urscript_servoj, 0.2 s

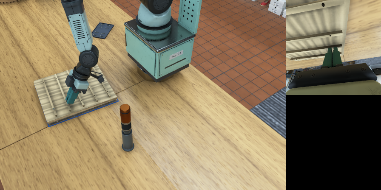R joints 9 53 19 128 32 -37 -28, 458 5 65, 51 -7 -86, 10 99 -2, 6. Camera 645 818 912, -39 -57 -73, -82 57 -1
servoj([0.1526, 0.9314, 0.3309, 2.2400, 0.5585, -0.6390, -0.4836])
rq_move(238)

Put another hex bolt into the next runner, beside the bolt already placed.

servoj([0.1536, 0.9467, 0.3303, 2.2349, 0.5495, -0.6484, -0.4789])
rq_move(255)
